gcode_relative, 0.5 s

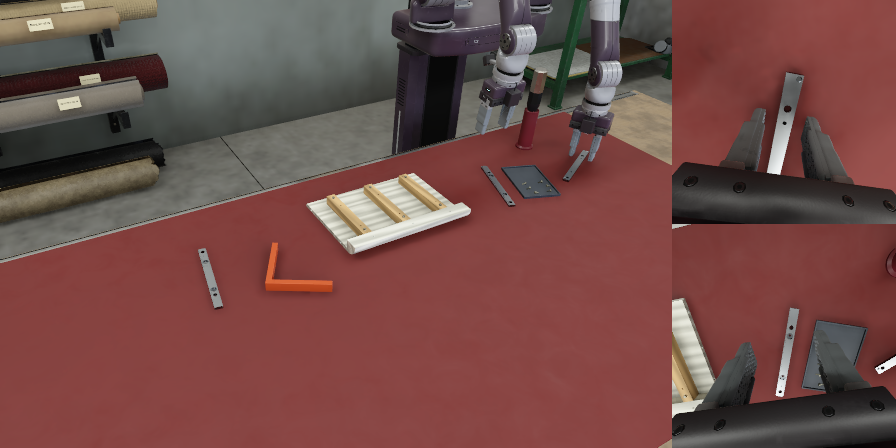R 422 -254 901, -14 1 -99, 2 100 0, 62. L 490 31 782, 0 0 -100, 89 45 0, 40. Base. Camera 1394 -1252 1543, -71 40 -58, 49 87 1

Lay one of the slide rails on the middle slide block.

T2 G91 G1 X1.7 Y0.1 Z-8.6
